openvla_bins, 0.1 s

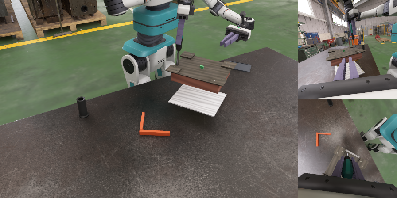R 135 -268 1184, -8 80 60, 15 -59 80, 27. L 394 -290 1371, -69 53 -49, -72 -41 56, 13. Base. Camera 802, 0 -81 -59

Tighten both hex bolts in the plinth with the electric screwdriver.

128 128 128 128 128 128 0 128 128 128 128 128 128 25 128 128 128
